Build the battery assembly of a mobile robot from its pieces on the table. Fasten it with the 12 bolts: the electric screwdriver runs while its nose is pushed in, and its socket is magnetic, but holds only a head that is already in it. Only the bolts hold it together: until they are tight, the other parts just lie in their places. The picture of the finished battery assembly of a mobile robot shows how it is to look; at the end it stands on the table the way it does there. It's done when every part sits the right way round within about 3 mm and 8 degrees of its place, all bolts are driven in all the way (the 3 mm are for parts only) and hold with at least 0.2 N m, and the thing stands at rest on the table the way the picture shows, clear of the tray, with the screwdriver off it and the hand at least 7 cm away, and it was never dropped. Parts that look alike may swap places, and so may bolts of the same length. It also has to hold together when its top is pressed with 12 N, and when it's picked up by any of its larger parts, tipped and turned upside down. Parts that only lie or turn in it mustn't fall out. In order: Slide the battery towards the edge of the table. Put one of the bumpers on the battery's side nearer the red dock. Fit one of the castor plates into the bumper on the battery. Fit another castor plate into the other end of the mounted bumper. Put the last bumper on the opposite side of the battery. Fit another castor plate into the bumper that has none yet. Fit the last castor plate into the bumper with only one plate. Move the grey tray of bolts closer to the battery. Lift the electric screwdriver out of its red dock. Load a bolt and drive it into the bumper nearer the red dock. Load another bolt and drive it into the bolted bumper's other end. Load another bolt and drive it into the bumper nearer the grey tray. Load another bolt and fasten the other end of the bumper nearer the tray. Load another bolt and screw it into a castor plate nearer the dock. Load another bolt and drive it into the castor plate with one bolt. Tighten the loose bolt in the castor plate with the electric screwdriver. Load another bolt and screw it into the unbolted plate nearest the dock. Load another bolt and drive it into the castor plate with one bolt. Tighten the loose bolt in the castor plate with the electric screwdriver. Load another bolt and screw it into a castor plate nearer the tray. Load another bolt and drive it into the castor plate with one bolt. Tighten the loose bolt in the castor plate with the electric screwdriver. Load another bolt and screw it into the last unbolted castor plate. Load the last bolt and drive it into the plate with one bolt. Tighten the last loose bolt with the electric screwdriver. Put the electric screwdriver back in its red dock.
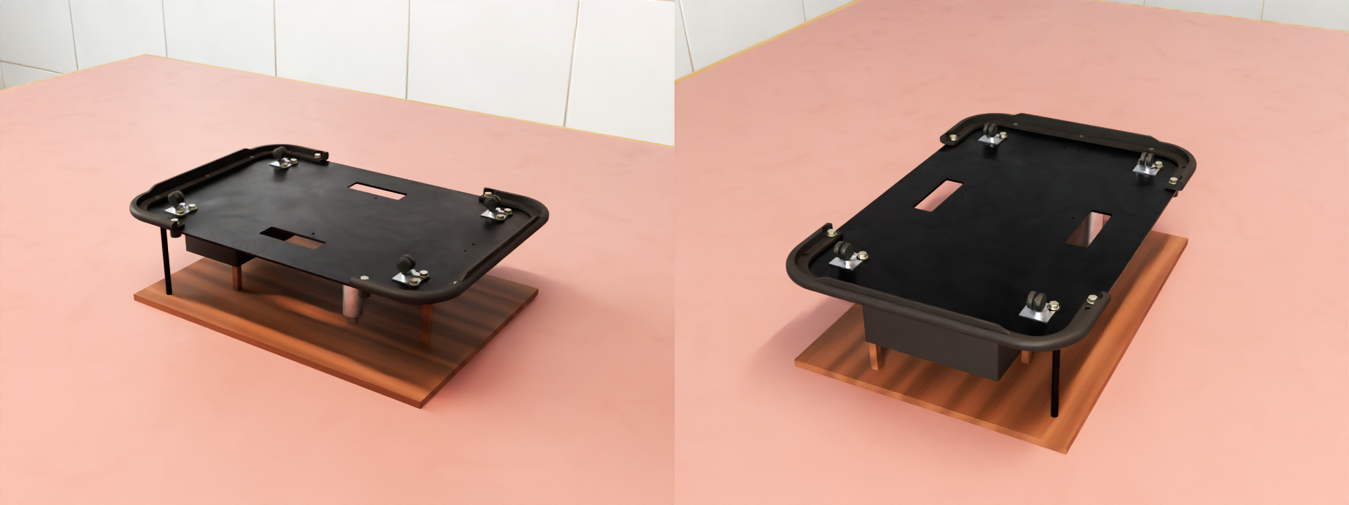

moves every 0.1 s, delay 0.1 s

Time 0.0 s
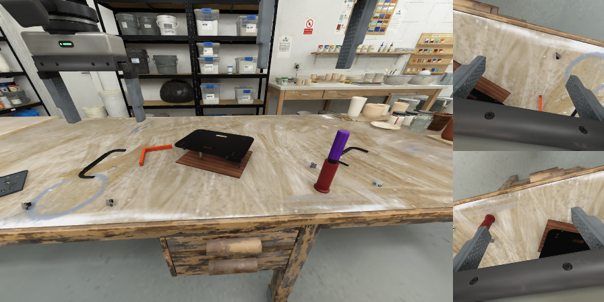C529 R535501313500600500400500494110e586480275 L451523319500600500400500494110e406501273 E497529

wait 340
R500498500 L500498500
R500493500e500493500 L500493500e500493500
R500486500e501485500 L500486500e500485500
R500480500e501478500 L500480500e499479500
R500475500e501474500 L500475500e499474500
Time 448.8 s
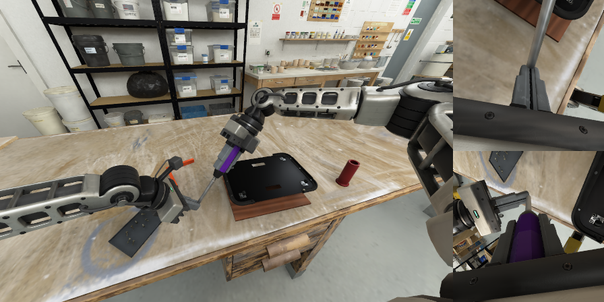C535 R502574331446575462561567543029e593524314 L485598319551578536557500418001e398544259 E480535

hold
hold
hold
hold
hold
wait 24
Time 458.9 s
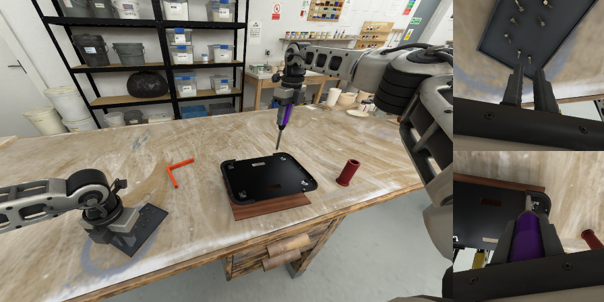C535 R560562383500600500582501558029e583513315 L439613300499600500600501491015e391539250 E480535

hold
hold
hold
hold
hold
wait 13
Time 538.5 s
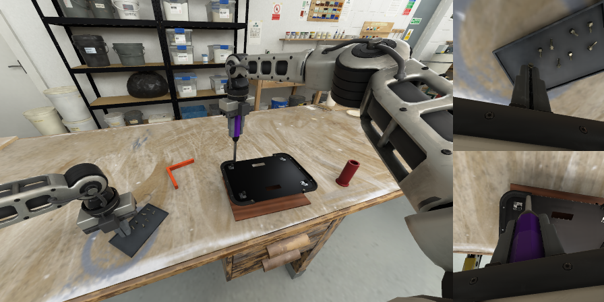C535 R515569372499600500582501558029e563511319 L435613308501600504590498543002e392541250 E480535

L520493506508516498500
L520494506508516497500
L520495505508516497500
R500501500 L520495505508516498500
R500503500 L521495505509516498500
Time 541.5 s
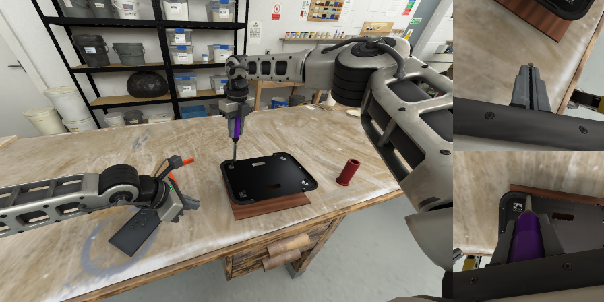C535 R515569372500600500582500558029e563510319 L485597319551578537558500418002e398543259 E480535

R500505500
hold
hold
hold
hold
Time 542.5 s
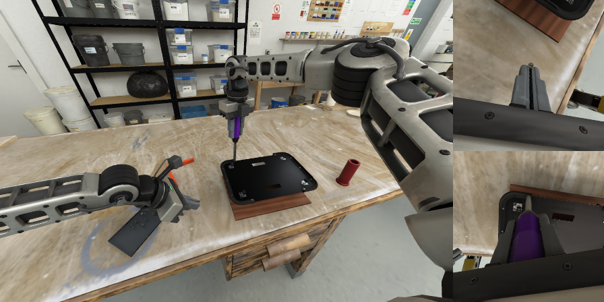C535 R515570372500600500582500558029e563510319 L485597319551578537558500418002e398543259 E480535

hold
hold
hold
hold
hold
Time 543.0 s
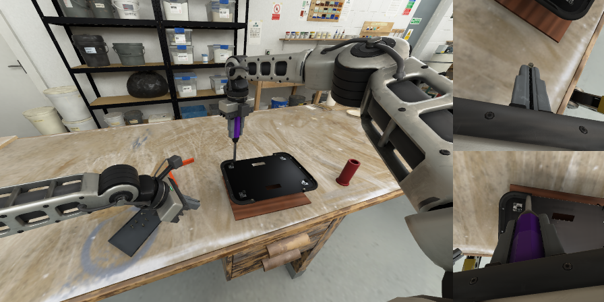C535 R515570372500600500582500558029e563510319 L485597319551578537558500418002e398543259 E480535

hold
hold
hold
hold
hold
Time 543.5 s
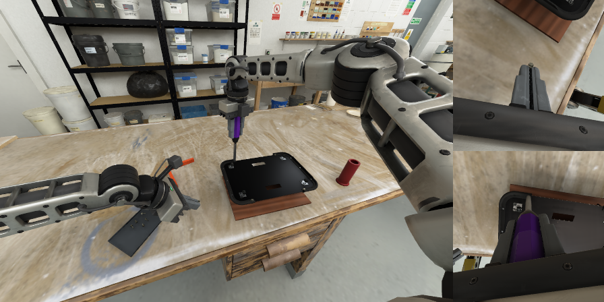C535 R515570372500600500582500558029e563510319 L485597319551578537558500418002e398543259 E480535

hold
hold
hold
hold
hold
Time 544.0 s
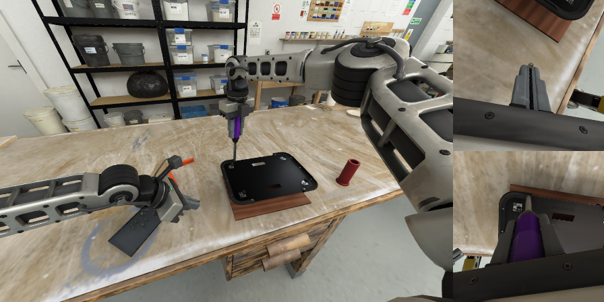C535 R515570372500600500582500558029e563510319 L485597319551578537558500418002e398543259 E480535

hold
hold
hold
hold
hold
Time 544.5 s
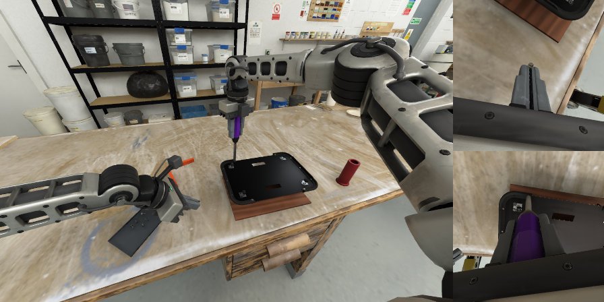C535 R515570372500600500582500558029e563510319 L485597319551578537558500418002e398543259 E480535

R500505500
hold
R500506500
hold
hold
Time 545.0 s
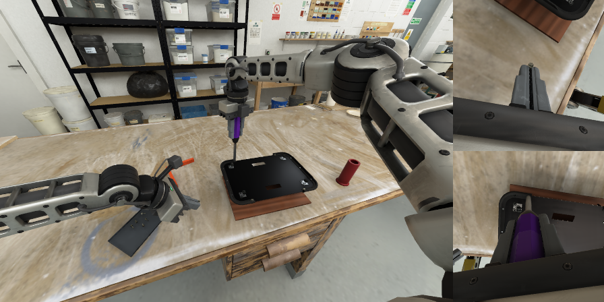C535 R515570372500600500582500558029e563511319 L485597319551578537558500418002e398543259 E480535

hold
hold
hold
hold
hold
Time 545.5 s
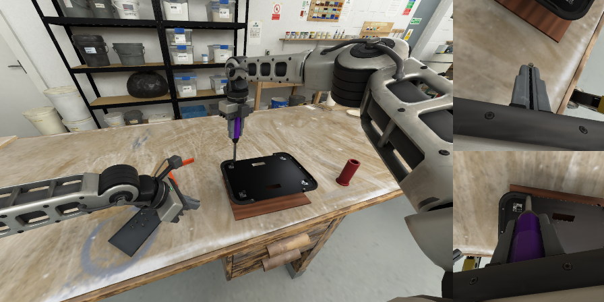C535 R515570372500600500582500558029e563511319 L485597319551578537558500418002e398543259 E480535

hold
hold
hold
hold
hold
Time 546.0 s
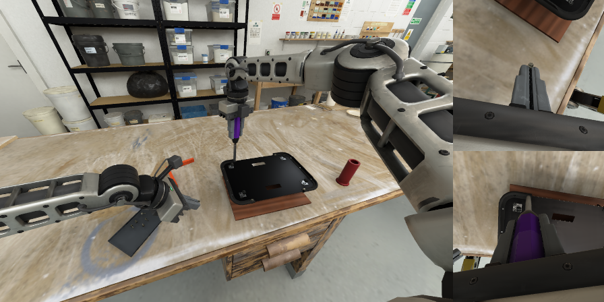C535 R515570372500600500582500558029e563511319 L485597319551578537558500418002e398543259 E480535

hold
hold
hold
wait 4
R500502500
R501497500
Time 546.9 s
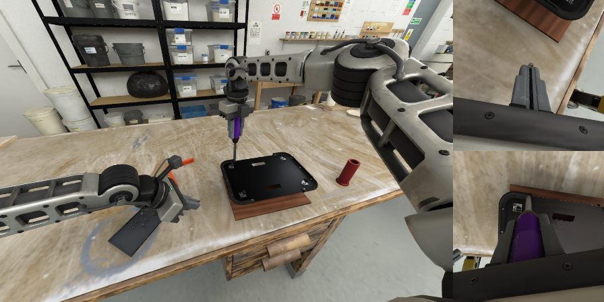C535 R515570372500600500582500558029e563510319 L485597319551578537558500418002e398543259 E480535

R501490500
R501481500
R499475496499500501500
R497481486496500506500
R497489477493500510500
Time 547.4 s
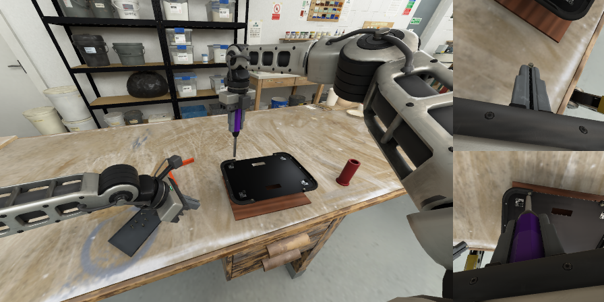C535 R515562370496600497582505558029e565507317 L485597319551578537558500418002e399543259 E480535

R497496471491500513500
R495502468490500514500
R495504467490500514500
R495504467490500514500e529508495
R495504467490500514500
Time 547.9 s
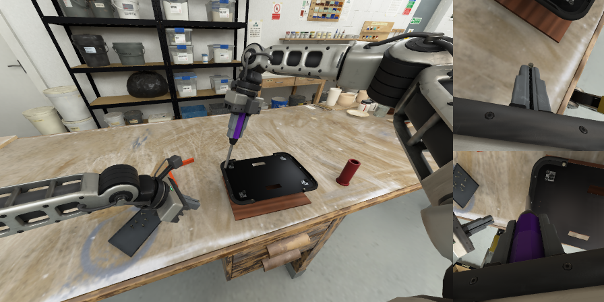C535 R512563353471594480576535554029e582511315 L485598319551578536558500418002e398543259 E480535

R495504468489500514500
R496503468489500514500
R495504469490500514500
R492507471492500512500
R490511476494500509500
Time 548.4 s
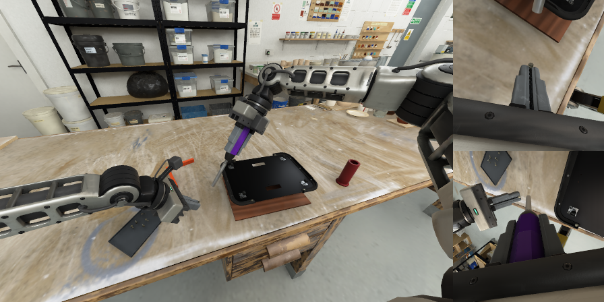C535 R509566336449579465564562545029e595519312 L485598319551578536558500418002e398543259 E480535

R489514484
R491512491
R495507496499500500500
hold
hold
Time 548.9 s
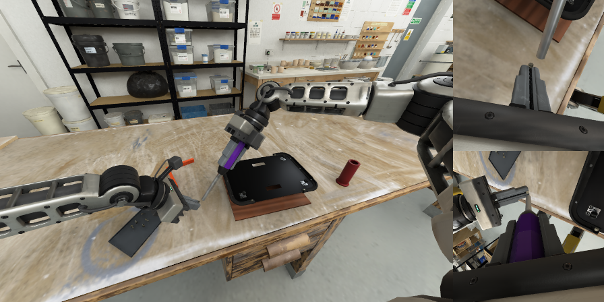C535 R506571331446575462562566543029e595522312 L485598319551578536558500418002e398543259 E480535

hold
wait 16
R497501502
R494503504
R494504502
R496503499
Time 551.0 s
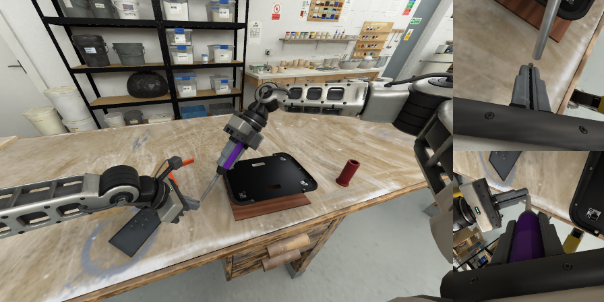C535 R504572332446575462562566543029e593522313 L485598319551578536558500418002e398543259 E480535

R498503498 L500499499
R498503498
R497503498
R496504498
R496505497
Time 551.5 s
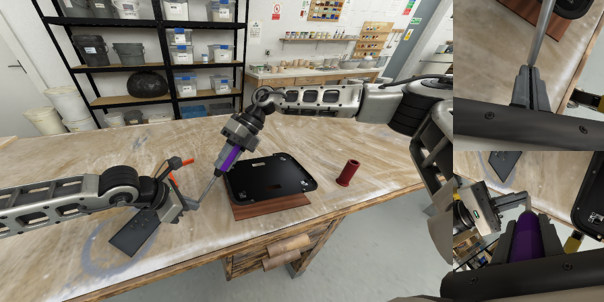C535 R503573331446575462562566543029e592523313 L485598319550578536558500419002e398543259 E480535

R496506497
R496505496e498498501
hold
hold
hold
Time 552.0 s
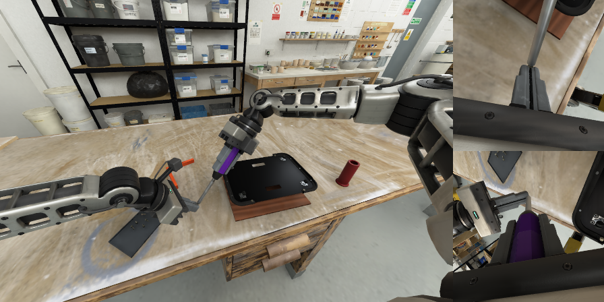C535 R502575331446575462562566543029e592523314 L484599319550579536558500419001e398543259 E480535

R498504499
R499503499
R501501500
R502498501
R502498501
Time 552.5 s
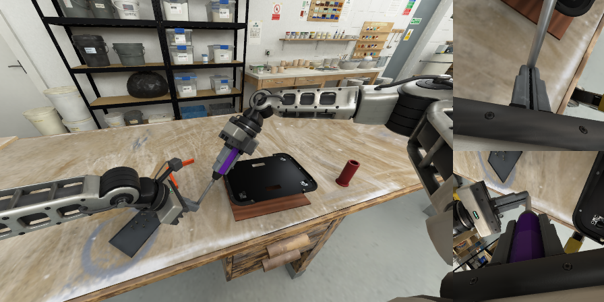C535 R502575331446575462561566543029e592523314 L485599319550579536558500419001e398543259 E480535

hold
R500500500
hold
hold
hold
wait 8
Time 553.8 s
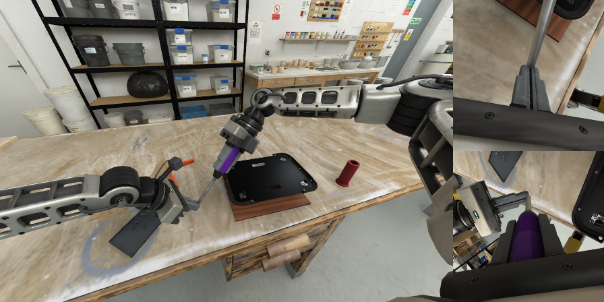C535 R502574331446575462562566543029e592523314 L485598319551578536558500419001e398543259 E480535

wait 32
L500500500500500499514
hold
hold
L500501500
R501497501
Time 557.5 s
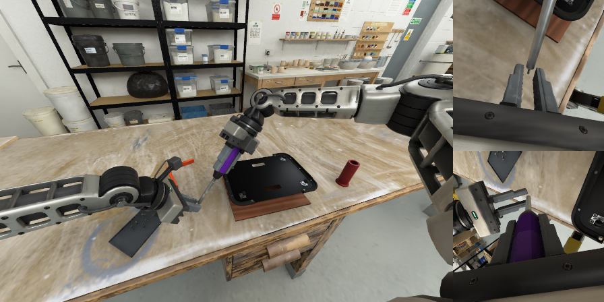C535 R502575331446575462562566543029e592523314 L485598319551578536558500418015e398543259 E480535

R507490504
R515483508501500499500 L498499499
R527480507504500496500 L490496493
R538481505506500492500 L482493489499498501500
R543483504507500489500 L479497491497493501500
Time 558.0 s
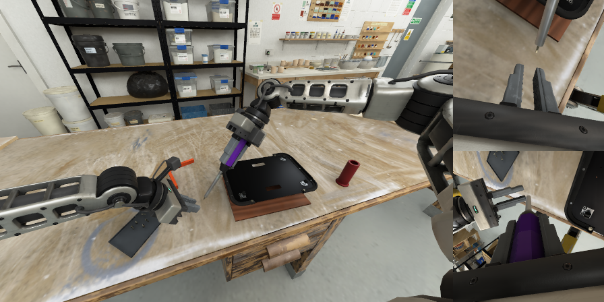C535 R511568333450579465565561546029e598519309 L482597317551578536558500419015e395542255 E480535

R545485504508500488500 L479503496494487501500
R546488504508500488500e519491482 L481506498492484501500
R547490504508500488500 L483506500492484501500
R548493505508499488500 L483507500492484501500
R549496506508499487500 L482507500492484501500
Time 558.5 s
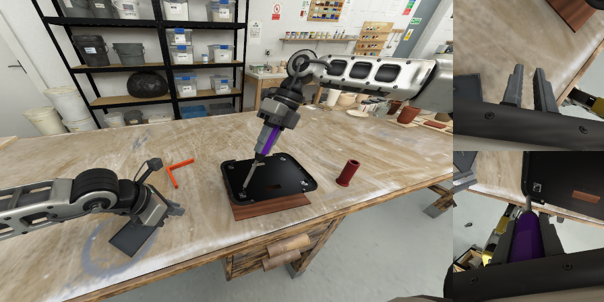C535 R536561336468592479576538553029e609516300 L472598316540583538577492436015e393542252 E480535

R549500506508500487500 L483507499492484502500
R549503506509500488500 L484507499492484502500
R549505506508500488500 L484507500492484501500
R547505506508500488500 L483507500492484501500e500496501
R539504505507500490500e512507486 L483507499492484502500
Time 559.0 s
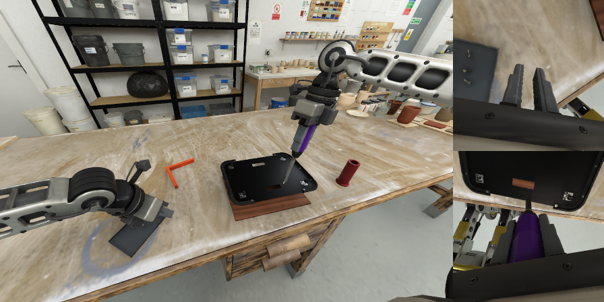C535 R562562339490599494581512557029e618521291 L462602315527590535593486465015e392541251 E480535

R531503504505500492500 L484506499493484502500
R517501503 L484507499493484501500
L483508499492484501500
R500499500 L483506499492484501500
L484506499492484501500
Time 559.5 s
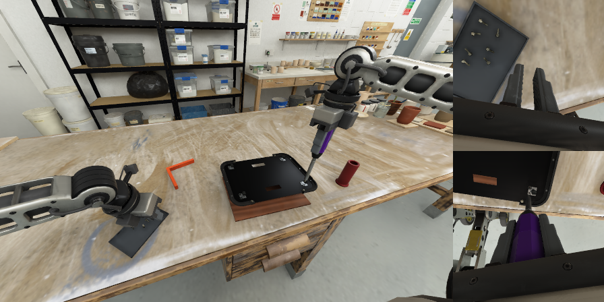C535 R573564341499600500582501558029e620524288 L453607315515595528599486496015e393541252 E480535

L484506499492484502500
L484507499492484502500
L484507498492484501500
L484506498492484501500
L484506498492484501500
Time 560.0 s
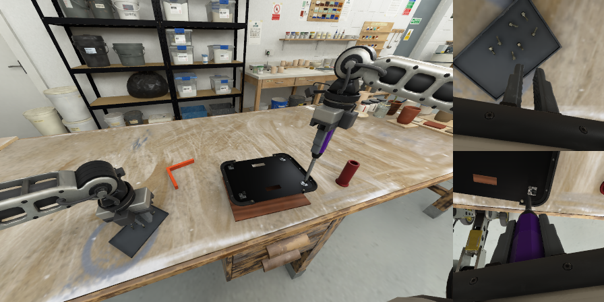C535 R573564341499600500582501558029e620524288 L444610314506598516595490529015e394542253 E480535

L485506498493485501500
L485506498493485501500
L485506498492484501500
L487505498493487502500
L490504499495490501500
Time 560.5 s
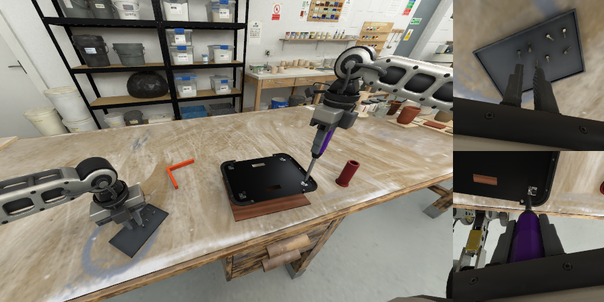C535 R573564341499600500582501558029e620524288 L436614313501600503583498556015e395543254 E480535

hold
hold
L500500500500500501500
hold
hold
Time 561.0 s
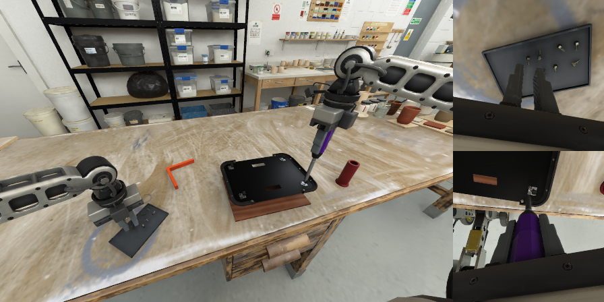C535 R573564341499600500582501558029e620524288 L434615313500600500579501562015e395543255 E480535

hold
hold
hold
hold
hold
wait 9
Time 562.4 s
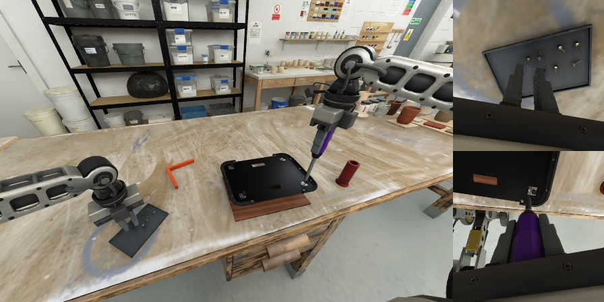C535 R573564341499600500582501558029e620524288 L434615313500600500579501562015e395543255 E480535

hold
hold
hold
hold
hold
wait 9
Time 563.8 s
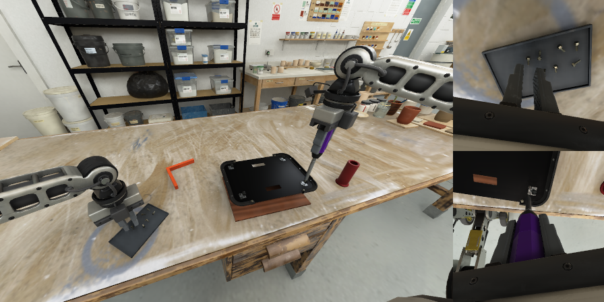C535 R573564341499600500582501558029e620524288 L434615313500600500579501562015e395543255 E480535

hold
hold
hold
hold
hold
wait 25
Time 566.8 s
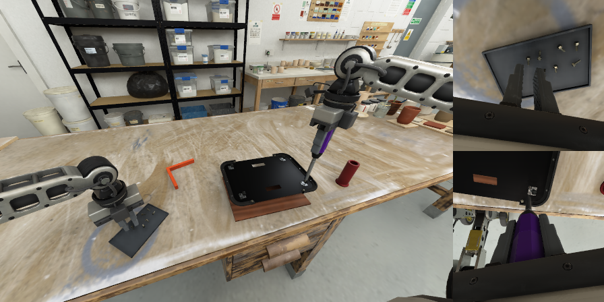C535 R573564341499600500582501558029e620524288 L434615313500600500579501562015e395543255 E480535

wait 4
L500500500500500500495
R501502500 L500504499500498500500
R501506500 L500511498500495500500
R501509501 L500515499500495500500
R500509501 L500513500
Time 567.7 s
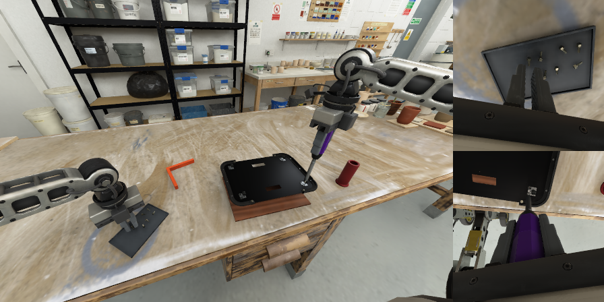C535 R573566341499600500582501558029e621524288 L434618313500600500576501565010e395545255 E480535

R500507500 L500508500
R500503500 L500504500500500500490
R500501500
R500502500
R500502500
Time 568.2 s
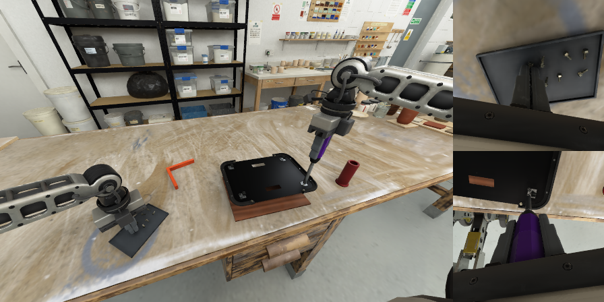C535 R573569341499600500582501558029e621525288 L434620313500600500575501566001e396546255 E480535

R500501500
R500501501
hold
hold
hold
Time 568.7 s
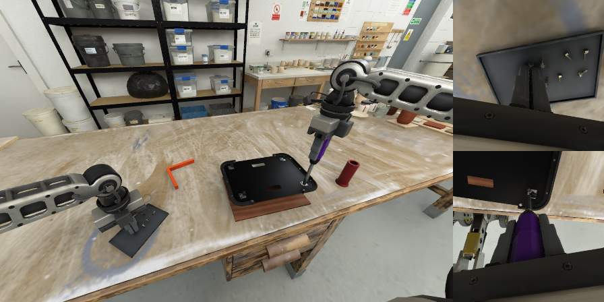C535 R573570341499600500582501558029e621525288 L434620313499600500575501566002e396546255 E480535

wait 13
L500500500
R499499500 L501490500
L502479500501502500500
L507479501504507499500
L514487503506513499500
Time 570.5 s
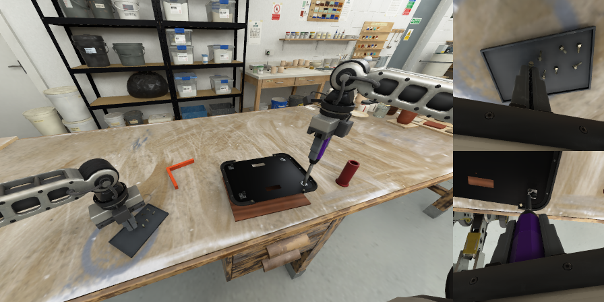C535 R573570341499600500582501558029e621525288 L436614313500600502578498562002e395543254 E480535

R500500500 L517493504507516499500
R500501499 L518494504508517499500
L518494503508517499500e499496499
L517494503508516499500
L518495503508516498500
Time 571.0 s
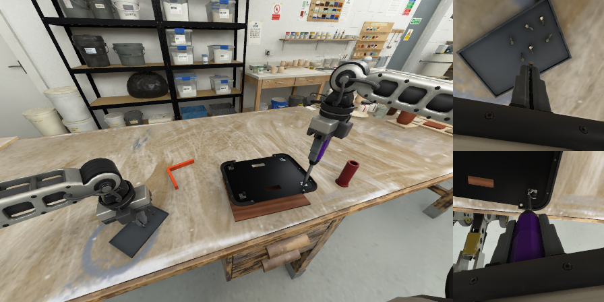C535 R573571341499600500582501558029e621526288 L446611315505598517594490531002e395543254 E480535

R500500500 L518496502508517498500
L518495502508517499500
R500500500 L518494502508516499500
L519494503508516499500
R501500500 L518495503508517499500
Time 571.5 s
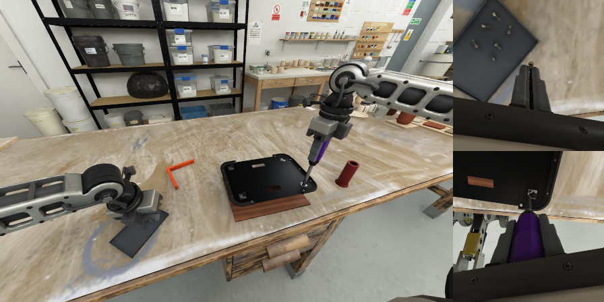C535 R573571341499600500582501558029e621526288 L455608316513595528599485502002e394543254 E480535

R500500500 L518495503508517499500
R500501500 L519495502508516499500
R500502500 L519495502508516499500e501498503
R500504500e500503500 L519495503508517499500
R500505500 L518494503507517499500
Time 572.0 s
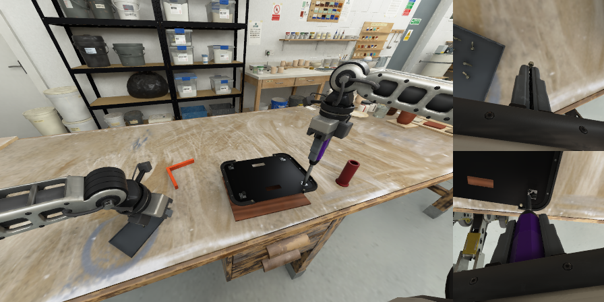C535 R573570341499600500582501558029e621525288 L466604318525590536594486468002e395541255 E480535

R500505500 L519494502507517498500
L518496502508516498500
R501504500500500500500 L518495502508516499500
L519494502508517499500
L519494502508517499500
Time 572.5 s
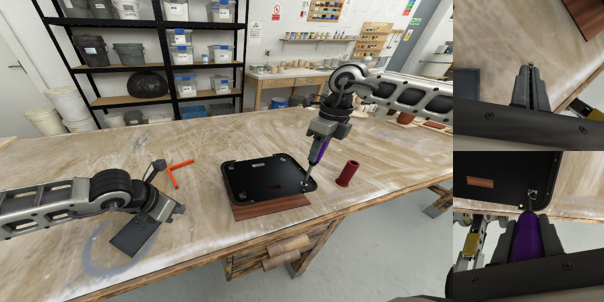C535 R573571341499600500582501558029e621526288 L476602319539584538578492439002e396543257 E480535

L519494501508516499500
L519494500507516499500
L515495501506514499500
L511496501505510499500
L507498500503506499500
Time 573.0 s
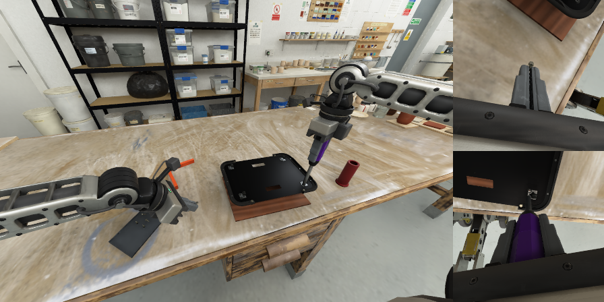C535 R573571341499600500582501558029e621526288 L484599319550578537559500419002e398543259 E480535

hold
L500500501
hold
hold
hold
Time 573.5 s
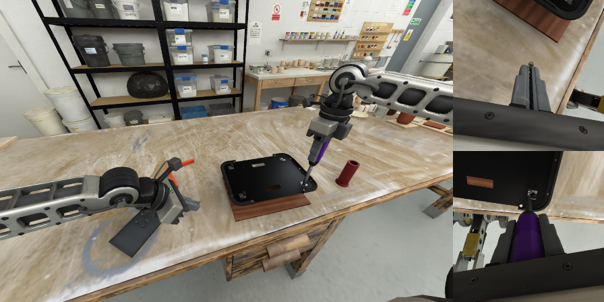C535 R573571341499600500582501558029e621526288 L485599319552577536557500418002e398543259 E480535

R500500500
R500496500
R500495500
R500493500
R500491500
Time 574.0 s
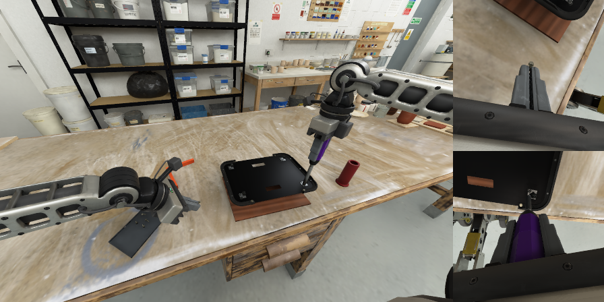C535 R573569341499600500582501558029e621525288 L485599319552578536558500418002e398543259 E480535

R500491500
R500488499
R501484498
R501488499
hold
